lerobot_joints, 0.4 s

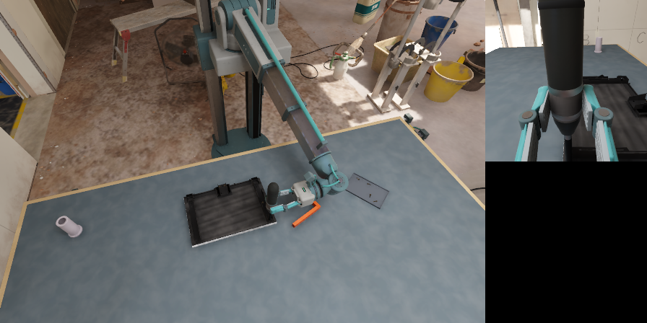R joints -10 70 169 169 -86 -97 -70, 797 -95 143, 5 -100 -2, -100 -5 0, 34. Torso joints 690. Base. Camera 1177 -277 909, -59 14 -79, 27 96 -3
{"j1.pos": -10.3, "j2.pos": 69.9, "j3.pos": 168.6, "j4.pos": 168.6, "j5.pos": -86.5, "j6.pos": -96.8, "j7.pos": -69.6, "grip.pos": 35, "t1.pos": 690.0, "forward.pos": 0.0, "left.pos": 0.0, "turn_left.pos": 0.0}

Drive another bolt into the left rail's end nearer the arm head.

{"j1.pos": -11.5, "j2.pos": 73.4, "j3.pos": 160.4, "j4.pos": 160.3, "j5.pos": -83.6, "j6.pos": -95.9, "j7.pos": -76.2, "grip.pos": 0, "t1.pos": 690.1, "forward.pos": 0.0, "left.pos": 0.0, "turn_left.pos": 0.0}
